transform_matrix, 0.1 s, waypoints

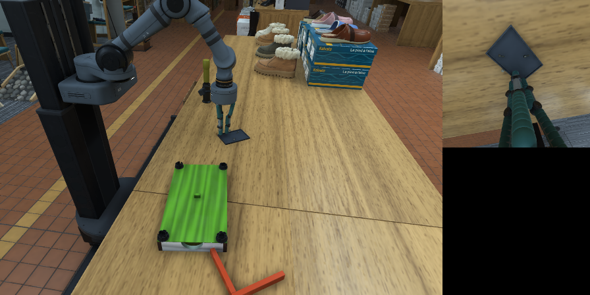R 576 -15 26, 0 0 -100, 55 -83 0, 16. Base. Camera 695 -981 610, -11 82 -57, 99 14 2
matrix: 0.833 0.553 -0.003 0.576 0.553 -0.833 0.004 -0.015 0.000 -0.005 -1.000 0.026; gripper: 0.016
base: 0.000 0.000 0.000

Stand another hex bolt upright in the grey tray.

matrix: 0.832 0.554 -0.004 0.577 0.554 -0.832 0.002 -0.015 -0.002 -0.004 -1.000 0.033
